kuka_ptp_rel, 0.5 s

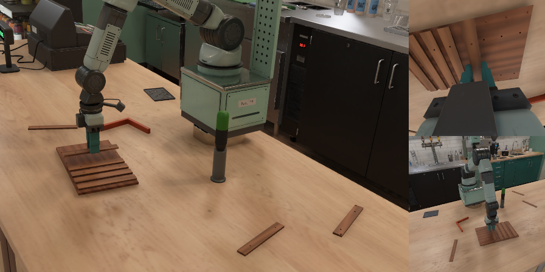R joints -1 55 -2 103 3 23 6, 478 -27 52, 0 0 -100, -15 -99 0, 23. Camera 1018 1282 736, -54 -73 -41, -82 57 6

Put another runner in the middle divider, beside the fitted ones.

PTP_REL {A1 -1.12, A2 1.43, A3 -0.04, A4 -0.70, A5 0.25, A6 -0.73, A7 0.88}
GRIP(10.2)
